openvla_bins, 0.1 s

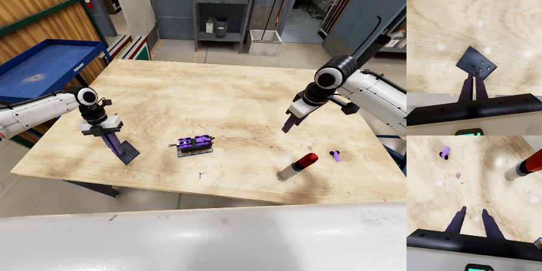R 364 -40 561, 16 44 88, -86 51 -10, 49. L -379 69 605, 4 76 65, 99 -11 7, 8. Base. Head -2 56. Camera 583, 0 -56 -83

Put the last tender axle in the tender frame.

145 132 130 127 136 138 97 128 128 128 128 128 128 18 128 128 128 128 128
